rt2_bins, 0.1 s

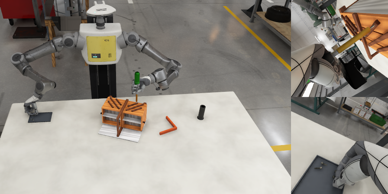R 488 -497 6, 21 7 -98, -6 -99 -9, 0, tips 19 44 122, 20 56 123, 7 47 78, -11 44 69. L 674 185 284, 89 -44 -10, 45 89 9, 0, tips 23 -65 115, 21 -42 71, 6 -40 72, -10 -39 64. Base. Camera 2077 -5 1333, -78 15 -60, 15 99 5

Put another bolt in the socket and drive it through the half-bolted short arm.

0 128 128 128 128 128 128 255 128 128 128 128 128 128 128 128 127 128 128 127 128 128 128 128 128 128 255 128 128 128 128 128 128 128 128 128 128 128 128 128 128 128
